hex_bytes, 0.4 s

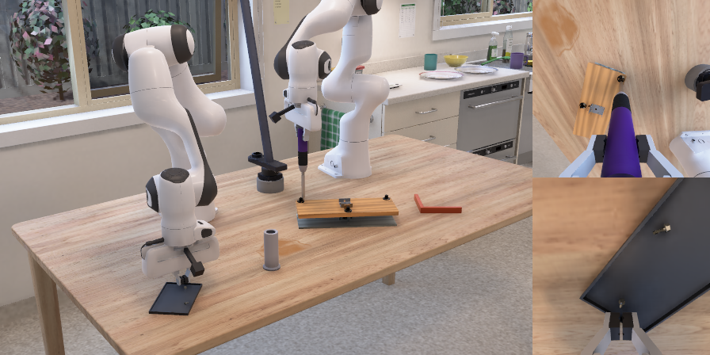R -230 742 1435, 0 100 0, -85 0 -53, 3. L 101 495 1906, -1 100 0, -36 0 93, 30. Camera 768, -1 31 95, 100 2 0

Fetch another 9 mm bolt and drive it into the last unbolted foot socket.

7F87EC83D8048039A2EBE8027FF82D800800800FFC
